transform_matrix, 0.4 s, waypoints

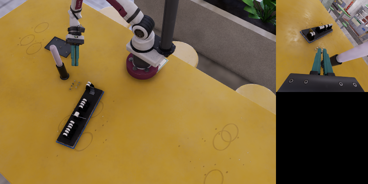R 247 -230 854, 67 54 -51, 74 -52 43, 6. Camera 673 495 1875, -41 -32 -85, -62 79 0
matrix: 0.032 0.739 0.673 0.247 0.669 -0.516 0.535 -0.230 0.743 0.433 -0.510 0.854; gripper: 0.006

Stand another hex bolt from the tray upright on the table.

matrix: 0.226 0.529 0.818 0.262 0.358 -0.826 0.435 -0.219 0.906 0.194 -0.376 0.829; gripper: 0.000
